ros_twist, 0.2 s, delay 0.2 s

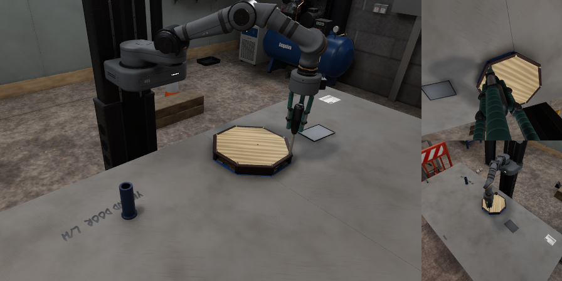R 629 303 169, -2 1 -100, 42 -91 -2, 35. Base. Camera 1184 -618 715, -63 58 -52, 66 75 4

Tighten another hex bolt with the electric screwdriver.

twist: {linear: {x: -0.004, y: -0.003, z: -0.002}, angular: {x: 0.00, y: 0.00, z: 0.00}}
gripper: {position: 0.026}
cmd_vel: {linear: {x: 0.000, y: 0.000}, angular: {z: 0.00}}
